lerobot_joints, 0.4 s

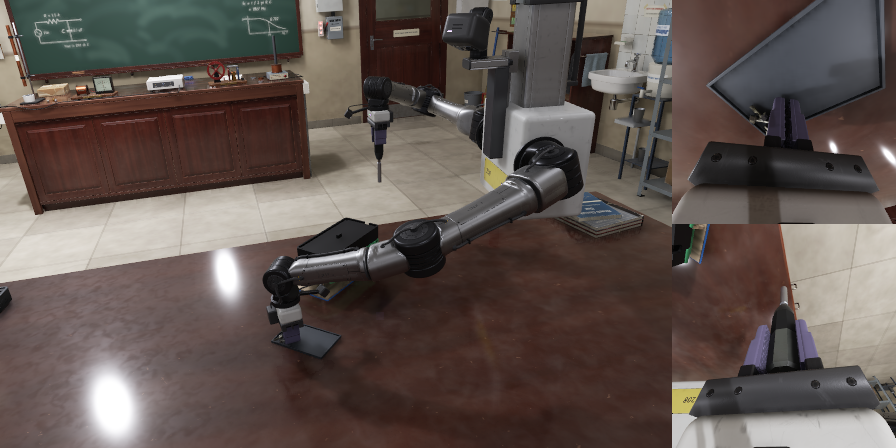R joints 97 77 -75 126 104 -107 43, 369 -371 324, 0 -1 -100, 14 -99 1, 29. L joints 72 22 -83 40 81 -80 -148, 684 280 17, -4 0 -100, -25 97 1, 4. Torso joints 276. Base. Camera 592 1327 779, -3 -91 -41, -100 6 -6
{"right_j1.pos": 97.3, "right_j2.pos": 77.0, "right_j3.pos": -75.2, "right_j4.pos": 126.0, "right_j5.pos": 104.2, "right_j6.pos": -106.9, "right_j7.pos": 43.3, "right_grip.pos": 31, "left_j1.pos": 72.1, "left_j2.pos": 22.3, "left_j3.pos": -83.2, "left_j4.pos": 39.7, "left_j5.pos": 80.9, "left_j6.pos": -79.5, "left_j7.pos": -148.0, "left_grip.pos": 4, "t1.pos": 276.4, "forward.pos": 0.0, "left.pos": 0.0, "turn_left.pos": 0.0}

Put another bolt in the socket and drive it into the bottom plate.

{"right_j1.pos": 97.2, "right_j2.pos": 74.9, "right_j3.pos": -75.0, "right_j4.pos": 126.3, "right_j5.pos": 104.6, "right_j6.pos": -106.7, "right_j7.pos": 45.8, "right_grip.pos": 0, "left_j1.pos": 72.7, "left_j2.pos": 22.7, "left_j3.pos": -83.0, "left_j4.pos": 40.5, "left_j5.pos": 80.9, "left_j6.pos": -80.4, "left_j7.pos": -147.6, "left_grip.pos": 6, "t1.pos": 276.5, "forward.pos": 0.0, "left.pos": 0.0, "turn_left.pos": 0.0}
